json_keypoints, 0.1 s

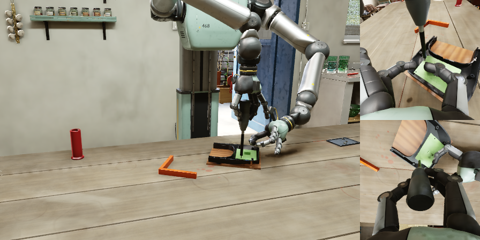R 543 -53 944, -1 0 -100, -17 99 1, 27, tips 0 -23 144, 23 18 146, 0 22 146, -23 78 145. L 537 -8 832, 16 -91 -37, -97 -9 -20, 14, tips 0 17 129, 23 -102 129, 0 -15 131, -23 -103 129. Base. Camera 1482 -562 1211, -93 27 -26, 28 96 0
{"right": {"points": [544.0, -53.5, 1063.8, 546.7, -76.0, 943.6, 538.7, -30.2, 943.9], "thumb": [0.0, -22.5, 144.1], "index": [23.0, 18.4, 146.3], "middle": [0.0, 21.7, 146.4], "ring": [-23.0, 78.0, 144.8]}, "left": {"points": [517.6, 101.8, 876.3, 520.6, -9.4, 828.3, 553.5, -6.4, 835.2], "thumb": [0.0, 16.6, 128.6], "index": [23.0, -102.3, 129.3], "middle": [0.0, -14.8, 130.9], "ring": [-23.0, -102.6, 128.8]}, "base": [0.0, 0.0, 0.000]}

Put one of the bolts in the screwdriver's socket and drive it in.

{"right": {"points": [544.6, -51.6, 1062.9, 545.9, -66.9, 942.8, 540.5, -35.5, 943.0], "thumb": [0.0, 5.1, 131.3], "index": [23.0, -3.7, 137.1], "middle": [0.0, -2.9, 136.4], "ring": [-23.0, 77.8, 144.8]}, "left": {"points": [517.5, 101.9, 876.3, 520.5, -9.4, 828.3, 553.5, -6.3, 835.3], "thumb": [0.0, 16.4, 129.2], "index": [23.0, -102.1, 129.9], "middle": [0.0, -14.6, 130.8], "ring": [-23.0, -102.0, 129.3]}, "base": [0.0, -0.2, 0.000]}
